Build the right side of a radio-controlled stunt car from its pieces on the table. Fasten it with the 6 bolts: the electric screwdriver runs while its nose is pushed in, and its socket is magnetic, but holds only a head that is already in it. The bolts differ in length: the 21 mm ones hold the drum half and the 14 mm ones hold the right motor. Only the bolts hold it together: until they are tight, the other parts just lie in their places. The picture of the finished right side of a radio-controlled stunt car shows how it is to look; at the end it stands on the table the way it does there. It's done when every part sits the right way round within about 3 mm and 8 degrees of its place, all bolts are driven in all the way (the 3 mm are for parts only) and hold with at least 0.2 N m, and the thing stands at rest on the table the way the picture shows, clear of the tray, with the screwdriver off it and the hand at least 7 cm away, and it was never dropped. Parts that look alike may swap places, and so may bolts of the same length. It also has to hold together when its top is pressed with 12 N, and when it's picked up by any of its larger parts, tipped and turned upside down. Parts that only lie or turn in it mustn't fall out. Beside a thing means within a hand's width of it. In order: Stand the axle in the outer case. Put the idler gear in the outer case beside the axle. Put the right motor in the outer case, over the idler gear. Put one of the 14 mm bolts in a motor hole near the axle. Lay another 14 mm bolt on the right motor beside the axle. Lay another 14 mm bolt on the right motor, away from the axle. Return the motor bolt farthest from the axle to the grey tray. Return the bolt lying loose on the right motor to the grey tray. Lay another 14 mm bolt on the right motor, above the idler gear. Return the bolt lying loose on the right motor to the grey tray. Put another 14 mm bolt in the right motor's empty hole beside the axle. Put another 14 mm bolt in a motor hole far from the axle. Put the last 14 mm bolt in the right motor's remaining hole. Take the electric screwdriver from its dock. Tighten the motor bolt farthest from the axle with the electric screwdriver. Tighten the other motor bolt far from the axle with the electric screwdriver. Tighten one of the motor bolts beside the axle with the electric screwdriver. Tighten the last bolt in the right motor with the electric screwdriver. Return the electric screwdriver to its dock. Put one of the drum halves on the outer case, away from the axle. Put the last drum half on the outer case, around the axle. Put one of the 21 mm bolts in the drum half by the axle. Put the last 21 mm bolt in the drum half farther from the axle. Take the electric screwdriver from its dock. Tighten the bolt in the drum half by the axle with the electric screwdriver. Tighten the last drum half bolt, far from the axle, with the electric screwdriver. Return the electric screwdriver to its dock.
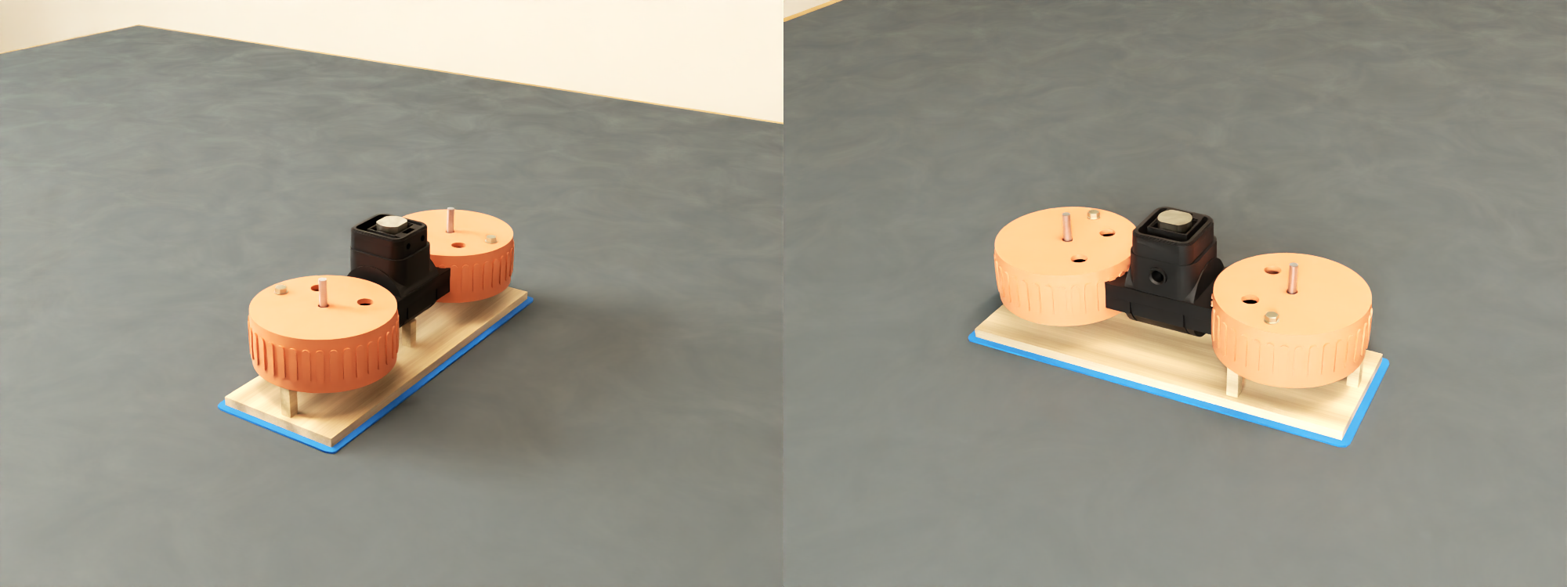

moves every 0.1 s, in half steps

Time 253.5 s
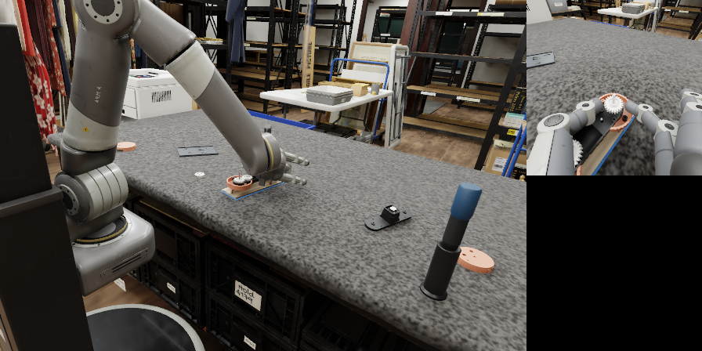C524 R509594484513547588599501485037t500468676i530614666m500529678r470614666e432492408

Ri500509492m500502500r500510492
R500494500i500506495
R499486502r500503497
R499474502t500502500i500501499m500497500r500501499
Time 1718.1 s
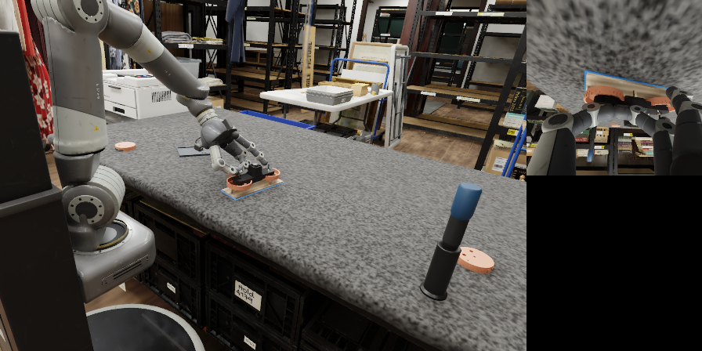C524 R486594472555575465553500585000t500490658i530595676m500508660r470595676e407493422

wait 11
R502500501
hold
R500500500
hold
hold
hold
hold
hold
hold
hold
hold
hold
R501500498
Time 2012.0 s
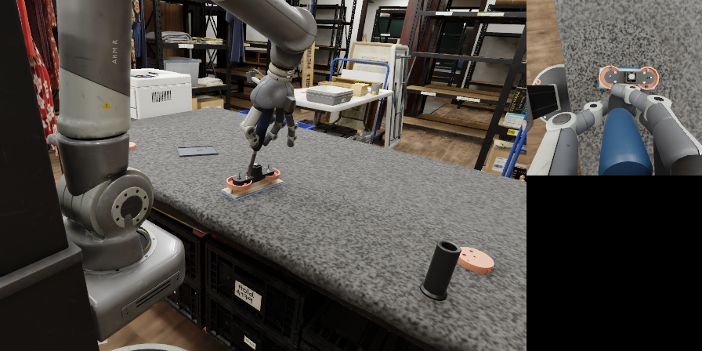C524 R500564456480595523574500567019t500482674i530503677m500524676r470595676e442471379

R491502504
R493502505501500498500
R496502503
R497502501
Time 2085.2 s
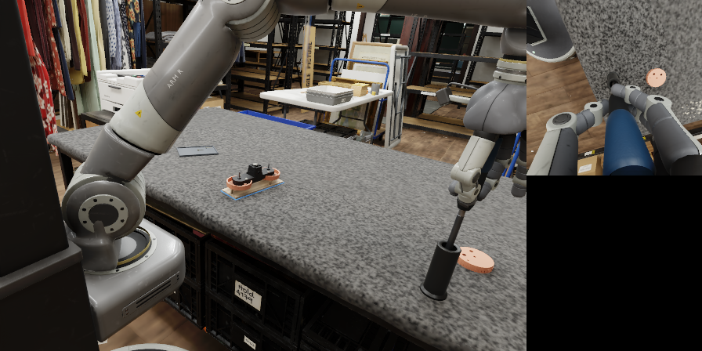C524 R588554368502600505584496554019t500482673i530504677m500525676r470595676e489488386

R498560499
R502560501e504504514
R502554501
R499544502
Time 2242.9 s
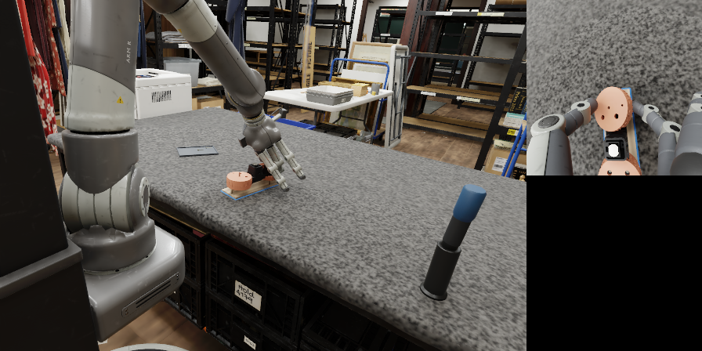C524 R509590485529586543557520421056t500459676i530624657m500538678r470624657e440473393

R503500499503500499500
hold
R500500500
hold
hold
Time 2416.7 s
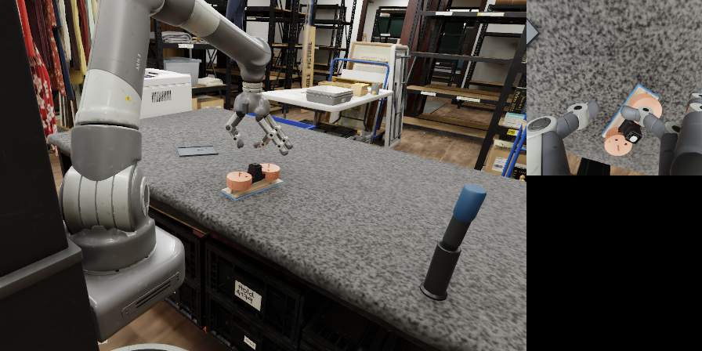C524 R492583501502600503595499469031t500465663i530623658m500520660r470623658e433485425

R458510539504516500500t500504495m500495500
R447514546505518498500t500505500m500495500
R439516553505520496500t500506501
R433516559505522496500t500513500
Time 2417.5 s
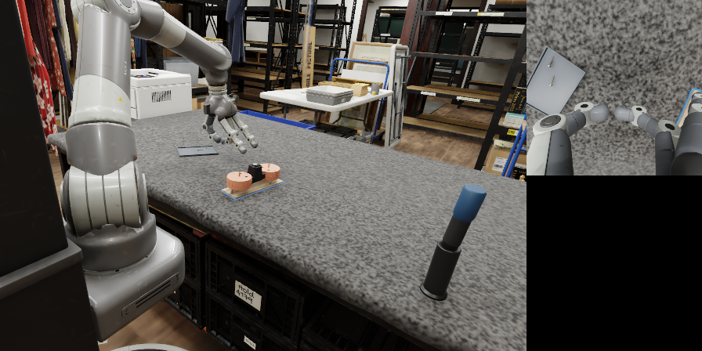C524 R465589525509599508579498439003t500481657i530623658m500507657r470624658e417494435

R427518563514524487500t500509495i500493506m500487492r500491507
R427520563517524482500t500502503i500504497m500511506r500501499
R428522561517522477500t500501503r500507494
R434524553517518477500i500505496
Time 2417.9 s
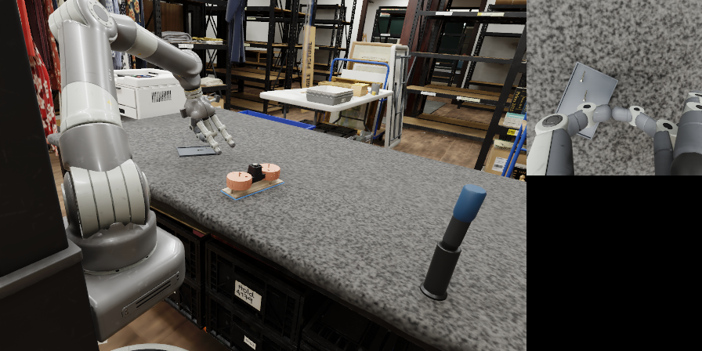C524 R449594539524596516566496425001t500484657i530621660m500509658r470621660e401504438

R447524542516514479500i500504496m500504502
R463520530511512483500
R474518522508508489500i500502498
R486514513504504493500
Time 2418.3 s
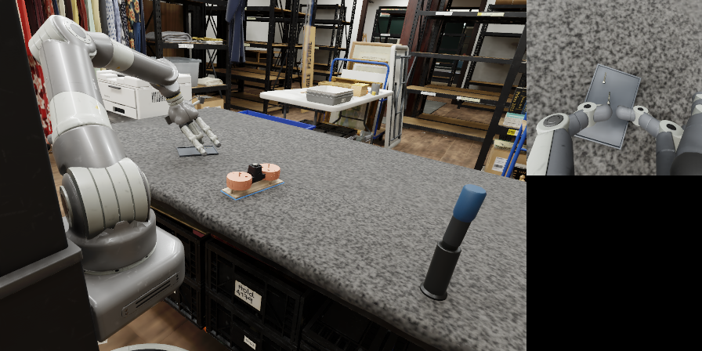C524 R440599547537590521558495419005t500485658i530624657m500513660r470624657e389514440

R495508504
hold
R500502500
hold
hold
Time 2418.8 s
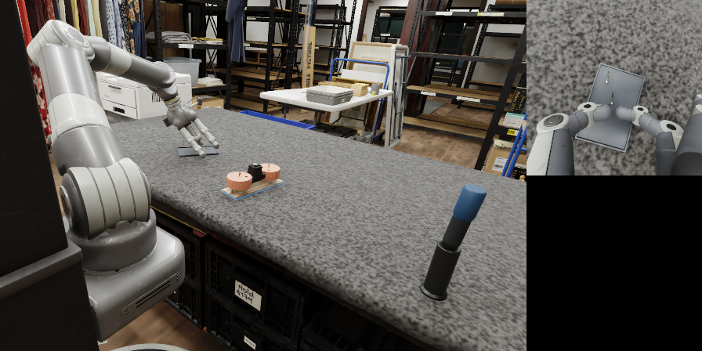C524 R440600548539590521557494418005t500485658i530625656m500513660r470624657e388515441

hold
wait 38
R504502502
R507506504500502500500
R510510508500504500500
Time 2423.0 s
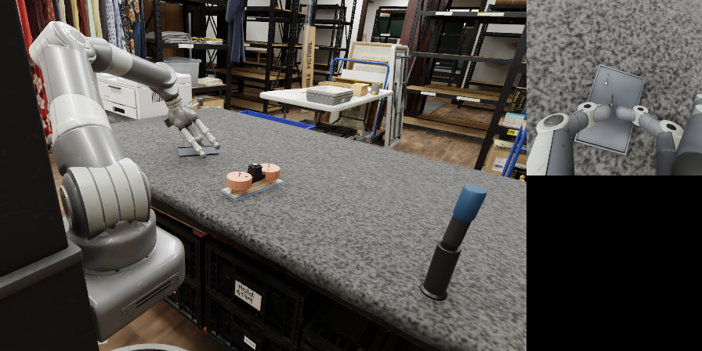C524 R441601548539590520557494418005t500485658i530625656m500513660r470624657e388516441

R510512510502504501500
R511516508502504501500
R511516508501504498500
R508512507501504498500
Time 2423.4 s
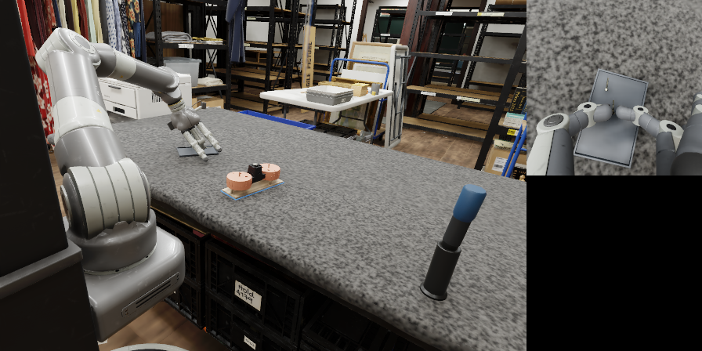C524 R443604551540589520554495416005t500485658i530625656m500513660r470624657e389519444

R503508504500502500500
R502506501
R500504500
hold
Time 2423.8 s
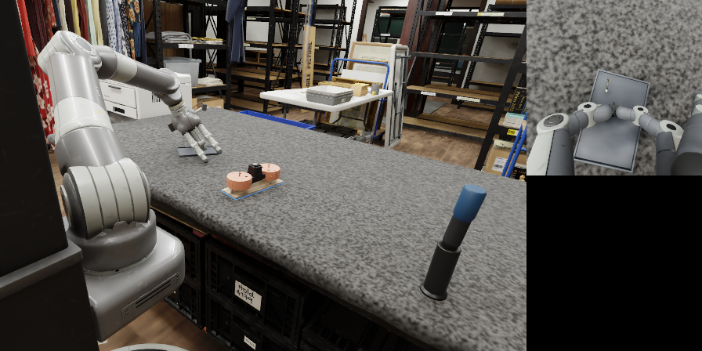C524 R443605551540590520553495416005t500485658i530625656m500513660r470624657e389520445

hold
hold
hold
hold
hold
hold
hold
hold
hold
hold
hold
hold
hold
hold
hold
hold
hold
hold
hold
R501498498
hold
hold
hold
R500500500
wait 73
Rt500501500m500499500
Rt500505500m500495500
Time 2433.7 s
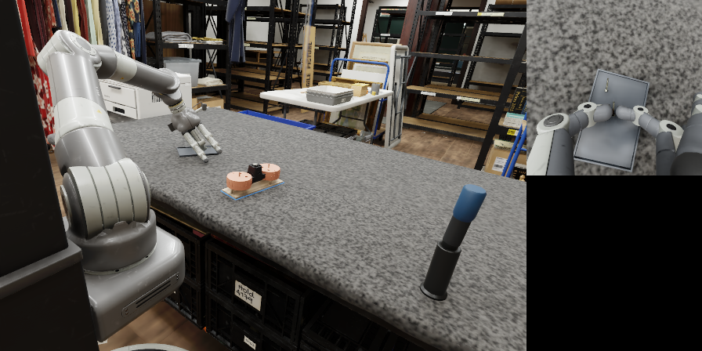C524 R443605551540590520553495416004t500485658i530625656m500513660r470624657e389520445

hold
Rt500504500m500495500
Rt500499500m500499500
Rt500502499i500496503m500496498r500498501
Rt500504498i500493506m500493496r500494505
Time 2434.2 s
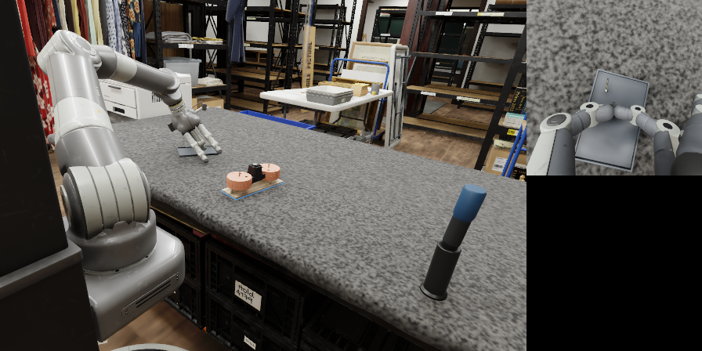C524 R443605551540590520553495416000t500488658i530624657m500509660r470624658e389520445

Ri500493506r500493506
Rt500504498i500492506r500492506
Ri500492506r500492506
Ri500492506r500492506
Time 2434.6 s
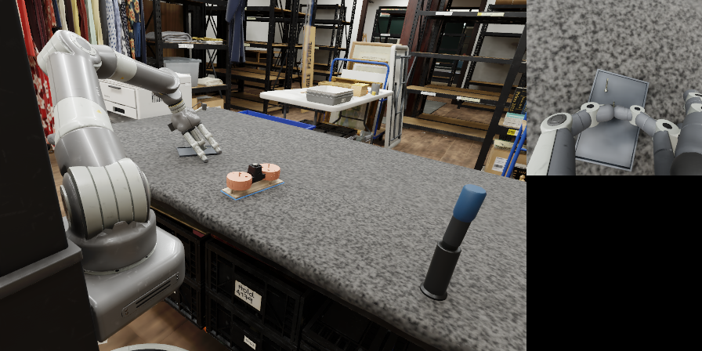C524 R443605550540590519553494416000t500489658i530614665m500508660r470619662e389520445

R499500502t500506497i500492505m500491495r500492506
R497498501i500492505m500490494
R495492497t500506496i500492505r500492506
R489484494i500492505r500492506
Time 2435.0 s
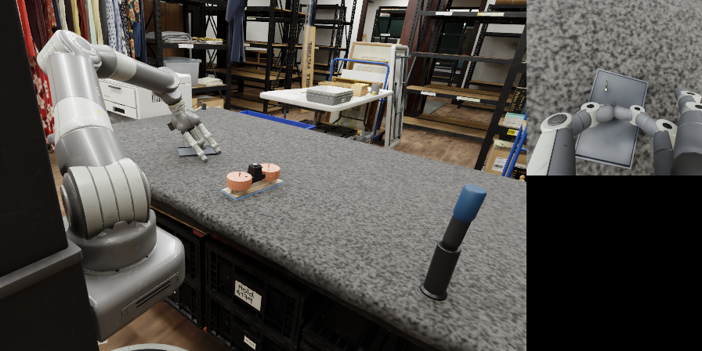C524 R443604550540590519554494416000t500489658i530605671m500508660r470615665e389519445

R486480492i500492504r500492505
R484480491i500495502r500492505
R486482492i500497501r500493504
R489486496i500497501r500493504
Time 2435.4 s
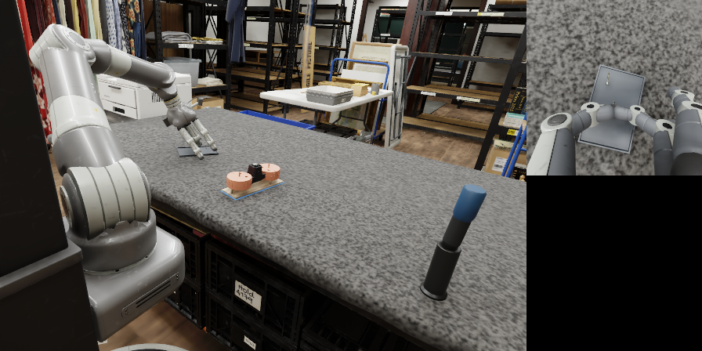C524 R439600549540590520554495416000t500489658i530597675m500508660r470605672e388517442

R492492498
Rr500496502
Rr500497501
Rr500497501
Rr500497501
Rr500497501
hold
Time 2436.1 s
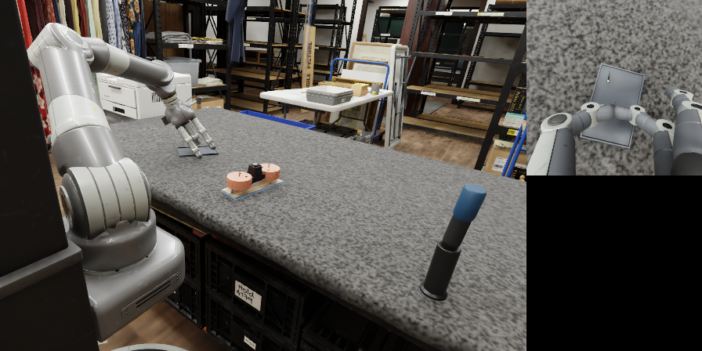C524 R438599548540590520553495416000t500489658i530595676m500508660r470595676e387517441

hold
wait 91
R502494496
R506488494499502502500
R510482490497506505500
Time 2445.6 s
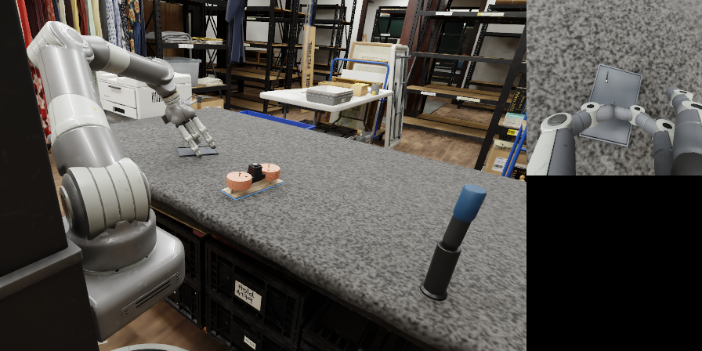C524 R439597547539590519552495415000t500489658i530595676m500508660r470595676e388516441

R517478486496508507500
R524470481494512511500
R530464475492514514500
R539464471493516517500
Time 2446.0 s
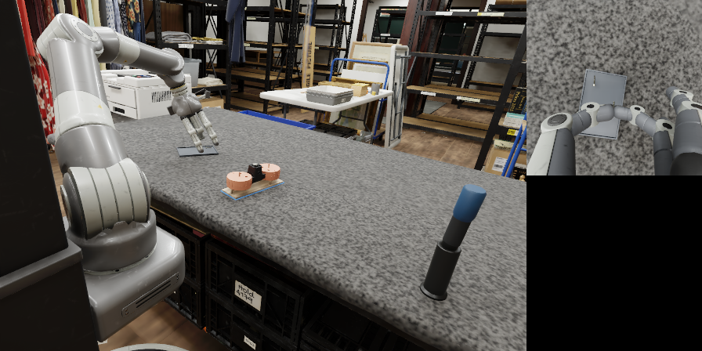C524 R445591543532594511545495411000t500489658i530595676m500508660r470595676e393512441

R542462468492518518500
R544462465492520518500
R544464465492520518500
R543466464494520519500
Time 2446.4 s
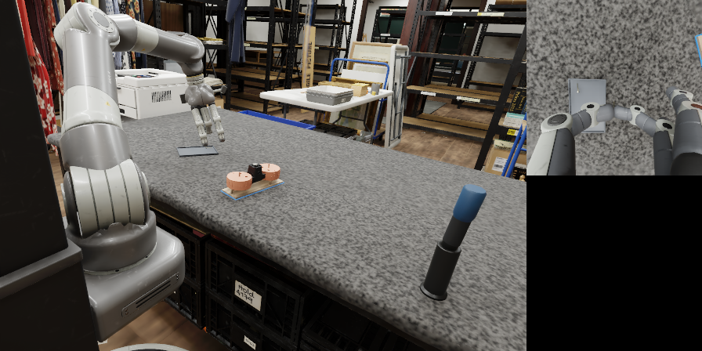C524 R454582535520598503532496405000t500489658i530595676m500508660r470595676e403506442

R543470464494520519500
R542476466494518519500
R541482468496518520500
R542486466496520520500
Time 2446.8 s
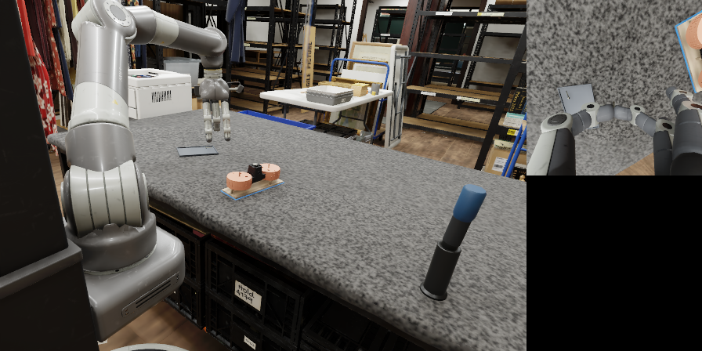C524 R463577527505600498518497402000t500489658i530595676m500508660r470595676e413502441

R543490464496518520500
R542492466497518521500
R540492465500518521500
R540490465500518521500
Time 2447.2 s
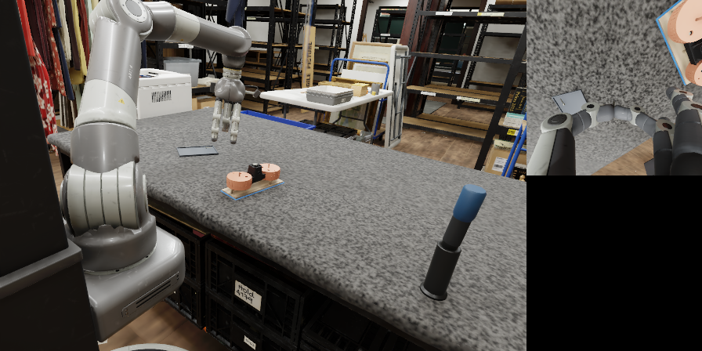C524 R471575519489599497504498400000t500489658i530595676m500508660r470595676e422498441

R540490465500520521500
R542494466500520521500
R543494464500518521500
R542494461503518520500
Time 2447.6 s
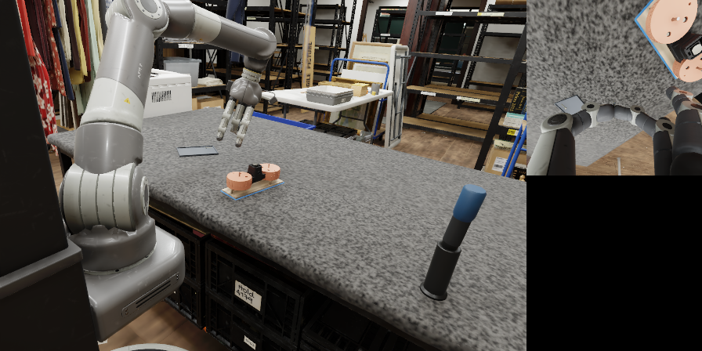C524 R480574512473596500490498401000t500489658i530595676m500508660r470595676e431496439

R542494461503518520500e535494494
R544494462503518520500
R543494467503518520500
R543492464506518519500
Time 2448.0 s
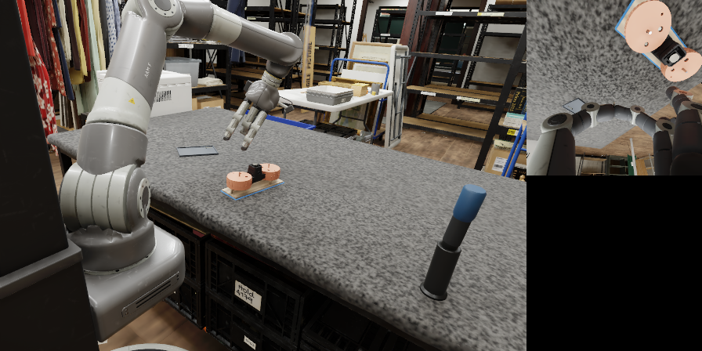C524 R489572504460591508476498403000t500489658i530595676m500508660r470595676e440495438

R541494463506518519500
R539500462507518520500
R540508460508518518500
R542510461508518518500
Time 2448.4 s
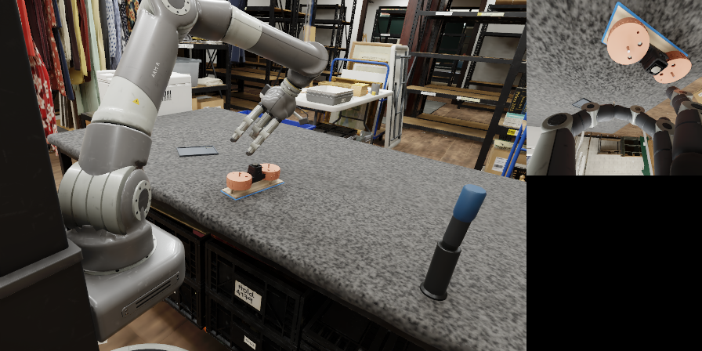C524 R498572496449584520463499407000t500489658i530595676m500508660r470595676e448493435

R541512463508518518500
R541518463508518518500
R539522462509518516500
R539524462509518516500
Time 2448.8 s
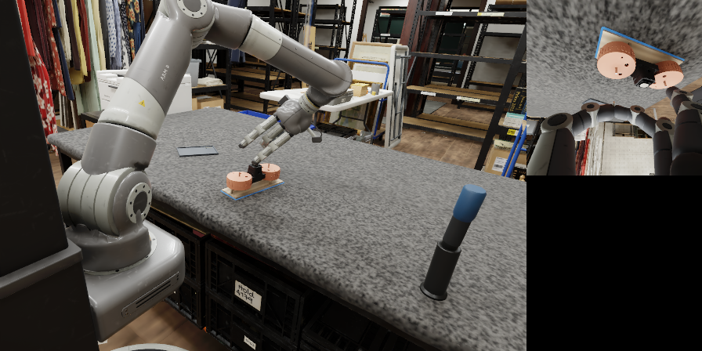C524 R507576488442575533450500413000t500489658i530595676m500508660r470595676e457494433

R537524466510518515500
R531528469509516512500
R523530474508512511500
R517532482505508507500
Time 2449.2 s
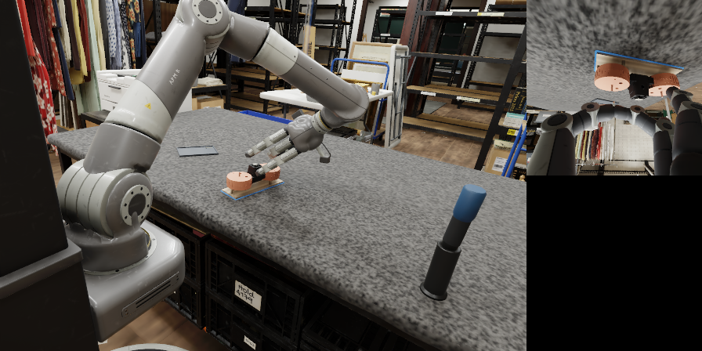C524 R513582482439566544441500419000t500489658i530595676m500508660r470595676e466496432

R513534489504506505500
R506532494
R503526495
R501518498
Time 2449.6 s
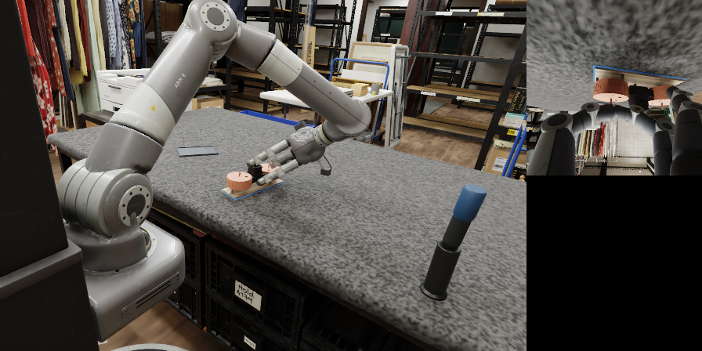C524 R514589481439565546440500420000t500489658i530595676m500508660r470595676e469499434

R500512500
hold
hold
hold
R500500500
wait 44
R499502502
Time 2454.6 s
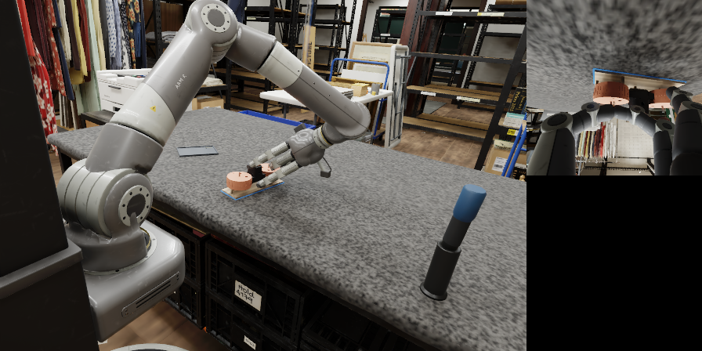C524 R514590481439565546440500420000t500489658i530595676m500508660r470595676e470500435

R496504503
R496504503
R497504501
hold
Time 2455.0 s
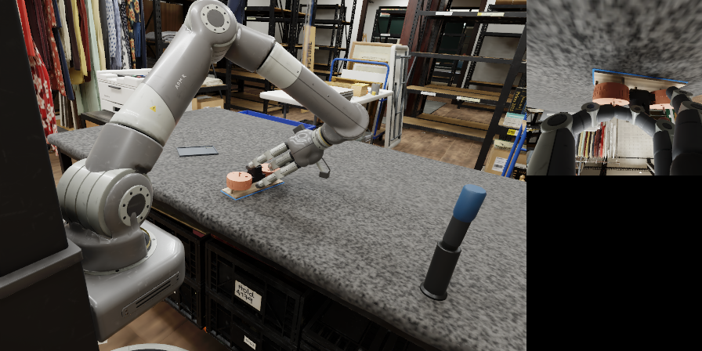C524 R514591481439565546440500420000t500489658i530595676m500508660r470595676e469500435

R499502502
hold
hold
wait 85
R502500501
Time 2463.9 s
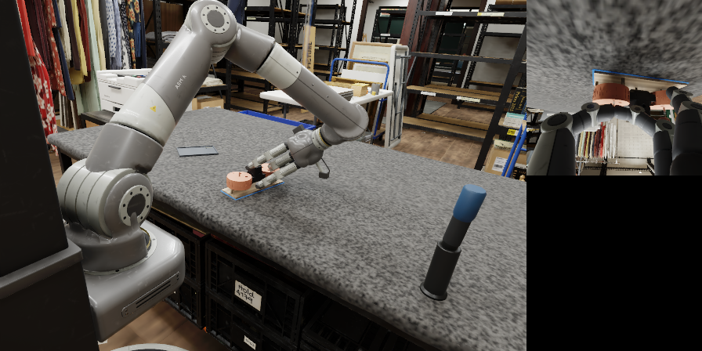C524 R514591481439565546440500420000t500489658i530595676m500508660r470595676e469500435

hold
R500500500
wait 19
R500502500
hold
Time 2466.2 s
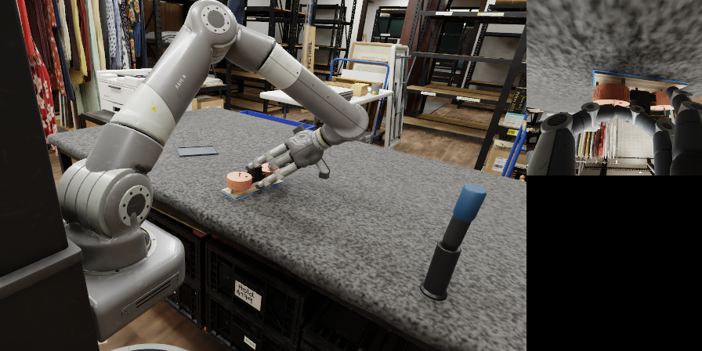C524 R514591481439565546440500420000t500489658i530595676m500508660r470595676e469501435

hold
R501500498
hold
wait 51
R499500502
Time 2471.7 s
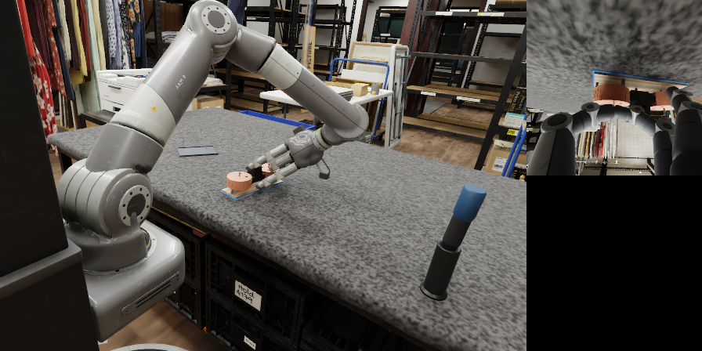C524 R514591481439565546440500420000t500489658i530595676m500508660r470595676e469501435

hold
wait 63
R498500499
hold
hold
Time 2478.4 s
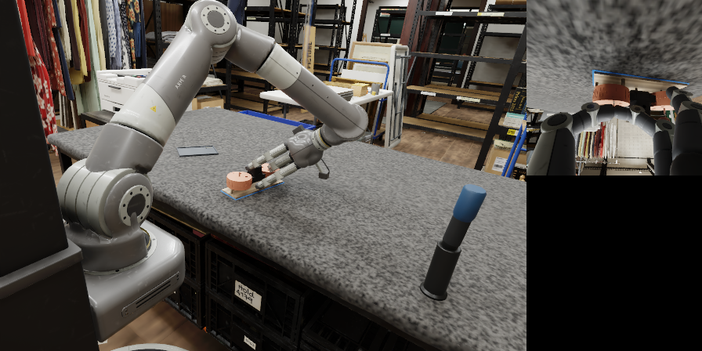C524 R514591481439565546440500420000t500489658i530595676m500508660r470595676e469501435

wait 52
R501500498
hold
hold
hold
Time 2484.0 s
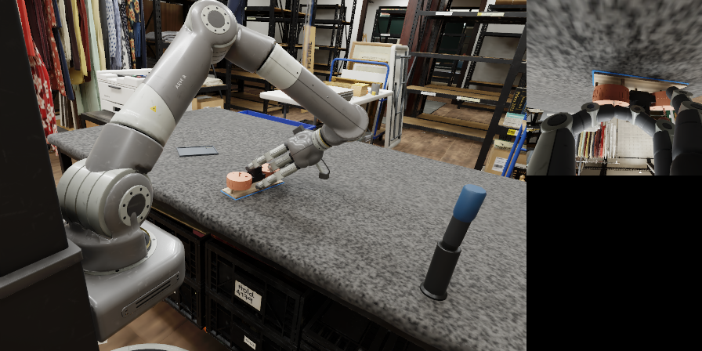C524 R514591481439565546440500420000t500489658i530595676m500508660r470595676e469501435

hold
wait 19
R501500503
hold
R500500500
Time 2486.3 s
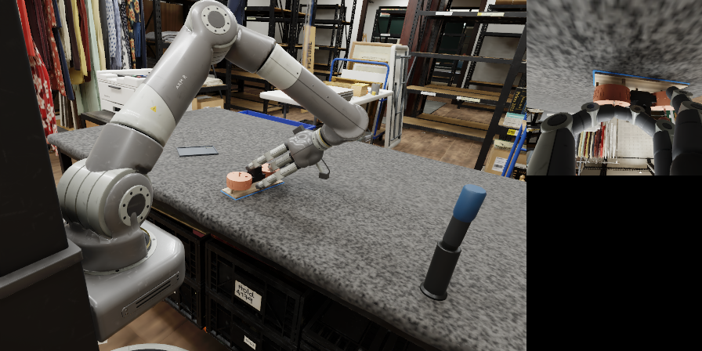C524 R514591482439565546440500420000t500489658i530595676m500508660r470595676e469501436

hold
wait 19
R500502500
hold
hold
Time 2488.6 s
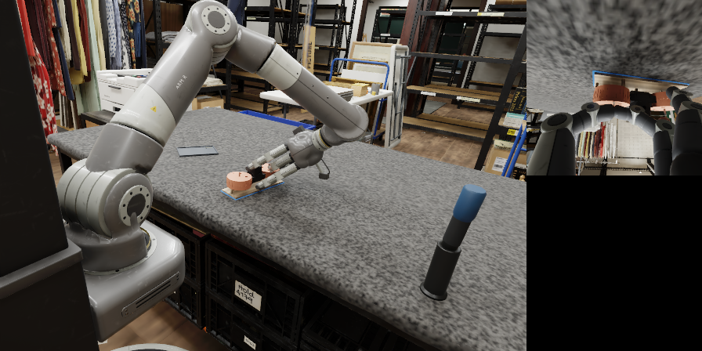C524 R514592481439565546440500420000t500489658i530595676m500508660r470595676e469501436

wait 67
R500502500
hold
hold
hold
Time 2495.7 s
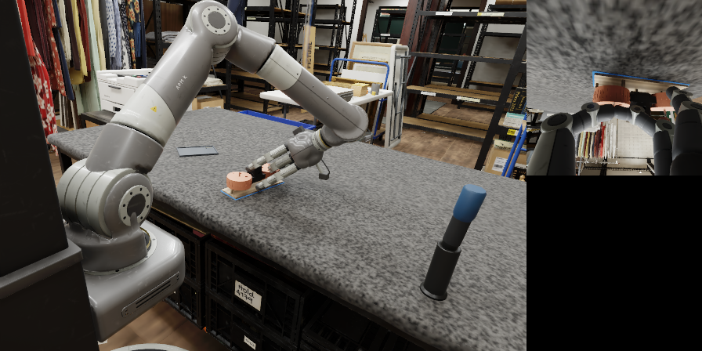C524 R514592481439565546440500420000t500489658i530595676m500508660r470595676e470501436

hold
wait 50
R498500499
hold
hold
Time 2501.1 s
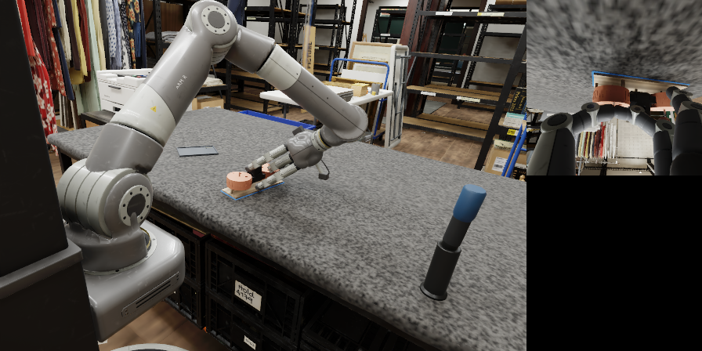C524 R514592481439565546440500420000t500489658i530595676m500508660r470595676e469501436

hold
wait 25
R500502500
hold
hold
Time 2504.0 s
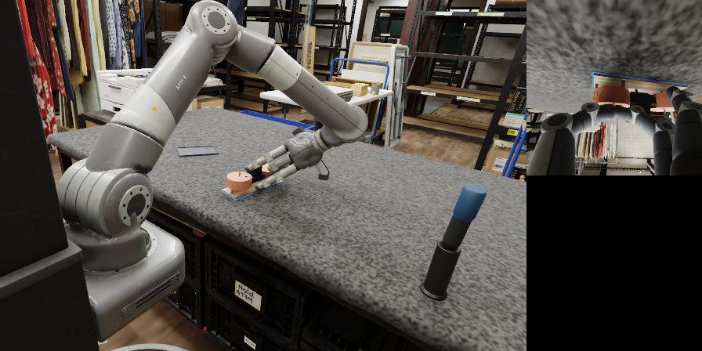C524 R514592481439565546440500420000t500489658i530595676m500508660r470595676e469501436

hold
hold
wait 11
Rt500504498i500508496m500493496r500508496
Rt500501499i500516491m500498499r500517491
